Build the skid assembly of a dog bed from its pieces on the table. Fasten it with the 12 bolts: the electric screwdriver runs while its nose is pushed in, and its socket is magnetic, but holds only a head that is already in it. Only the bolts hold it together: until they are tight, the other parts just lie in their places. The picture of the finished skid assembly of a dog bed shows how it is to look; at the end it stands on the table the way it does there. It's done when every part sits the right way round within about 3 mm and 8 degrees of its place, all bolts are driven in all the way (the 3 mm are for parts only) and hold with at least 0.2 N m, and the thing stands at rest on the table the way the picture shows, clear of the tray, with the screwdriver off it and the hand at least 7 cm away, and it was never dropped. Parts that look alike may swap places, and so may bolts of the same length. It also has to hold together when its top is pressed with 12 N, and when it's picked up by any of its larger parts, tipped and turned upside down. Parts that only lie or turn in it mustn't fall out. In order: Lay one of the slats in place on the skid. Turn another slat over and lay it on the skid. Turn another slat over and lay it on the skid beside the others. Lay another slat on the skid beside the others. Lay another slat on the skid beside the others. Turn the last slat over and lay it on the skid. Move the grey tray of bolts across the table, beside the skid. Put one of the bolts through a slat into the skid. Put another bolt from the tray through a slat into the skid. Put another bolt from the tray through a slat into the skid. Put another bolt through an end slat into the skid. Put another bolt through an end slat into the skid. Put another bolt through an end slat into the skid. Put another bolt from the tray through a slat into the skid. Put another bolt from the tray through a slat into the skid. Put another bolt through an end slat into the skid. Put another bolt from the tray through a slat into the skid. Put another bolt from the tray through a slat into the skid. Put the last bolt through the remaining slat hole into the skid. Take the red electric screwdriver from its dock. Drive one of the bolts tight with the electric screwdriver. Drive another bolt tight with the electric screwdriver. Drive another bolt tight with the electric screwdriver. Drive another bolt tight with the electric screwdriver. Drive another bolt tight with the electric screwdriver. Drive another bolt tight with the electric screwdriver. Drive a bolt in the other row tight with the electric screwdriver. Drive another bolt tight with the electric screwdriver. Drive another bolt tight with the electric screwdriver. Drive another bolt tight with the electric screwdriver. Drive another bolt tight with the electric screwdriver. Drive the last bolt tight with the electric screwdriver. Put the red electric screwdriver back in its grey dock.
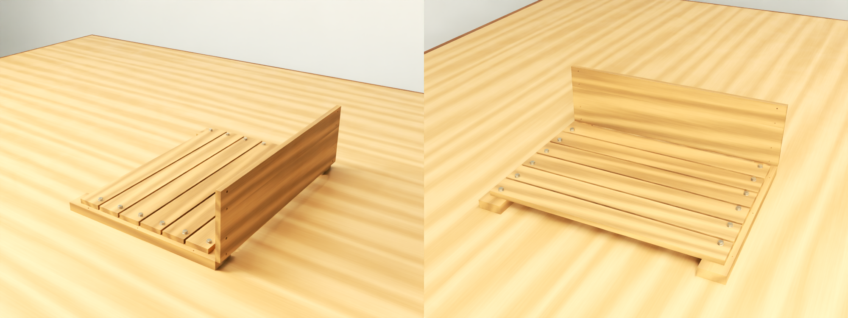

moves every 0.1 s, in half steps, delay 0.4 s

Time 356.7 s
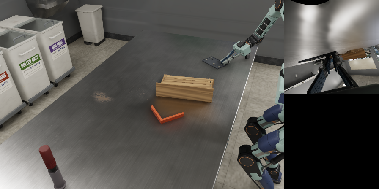C536 R627707618417539460543499410007e690609594

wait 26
R500496500
R500484500
R492474491504500493500
R482472477508500482500
R472476463511500474500
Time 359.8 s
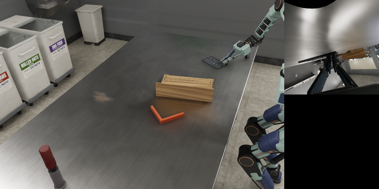C536 R627707618417539460543499410006e690609594

R468480456514498471500
R467484453515498467500
R467488453515498467500
R465490453515500467500
